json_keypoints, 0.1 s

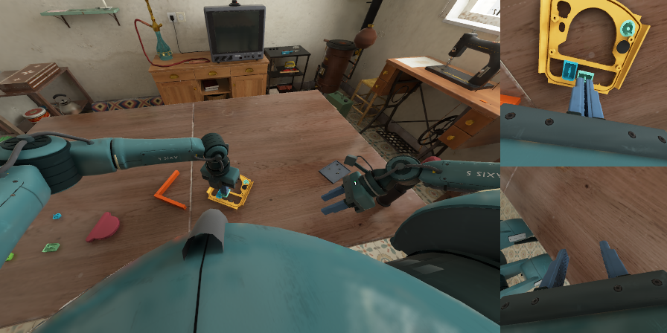R 291 -294 93, 10 61 -79, 81 -51 -29, 50. L 425 13 56, -1 -1 -100, -53 -85 2, 2. Base. Camera 104 -15 568, 62 -12 -77, -20 -98 0
{"right": {"points": [278.9, -367.0, 187.2, 263.2, -276.1, 102.9, 319.7, -311.7, 82.8]}, "left": {"points": [426.4, 14.7, 175.5, 419.3, 3.6, 55.7, 430.9, 22.3, 55.3]}, "base": [0.0, 0.0, 0.000]}

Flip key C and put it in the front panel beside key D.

{"right": {"points": [279.1, -366.5, 187.3, 263.3, -275.7, 103.0, 319.8, -311.2, 82.9]}, "left": {"points": [426.1, 14.4, 163.5, 421.0, 6.1, 43.5, 431.7, 23.0, 43.6]}, "base": [-0.2, 0.0, 0.000]}
